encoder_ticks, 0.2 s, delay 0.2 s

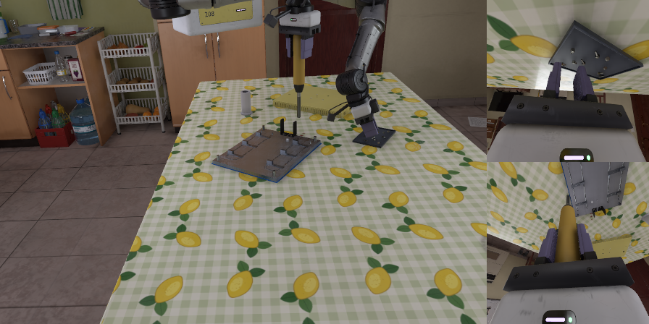R joints 90 15 -87 84 90 -93 -42, 554 -8 333, 0 1 -100, -93 -37 0, 31. L joints 79 32 -123 86 54 -61 -60, 568 264 44, 29 30 -91, -71 70 0, 24. Torso joints 388. Base. Camera 1434 -613 571, -80 38 -47, 46 89 -6
3077,2220,1054,3009,3076,995,1567,31,2951,2416,651,3025,2666,1353,1363,24,388,0,0,2048

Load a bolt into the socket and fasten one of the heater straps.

3079,2218,1055,3005,3076,993,1564,0,2948,2416,652,3024,2660,1355,1364,24,388,0,0,2048
